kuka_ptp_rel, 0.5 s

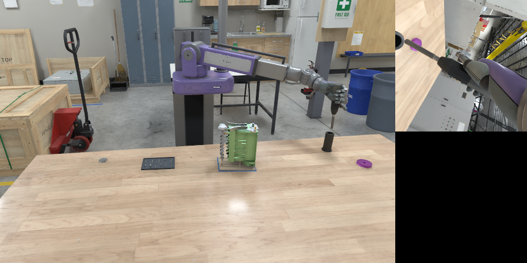R joints -63 81 130 -79 -41 11, 539 588 251, 90 -28 -33, 31 95 4, 0, tips 65 96 79, 22 49 92, 5 40 87, -11 37 82, -28 44 79. Torso joints 679. Base. Camera 1631 -129 659, -91 8 -42, 9 100 -1

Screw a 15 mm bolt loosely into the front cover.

SET_middle({middle_x 0.0, middle_y -0.8, middle_z -1.4})
SET_little({little_x 0.0, little_y -0.5, little_z -1.0})
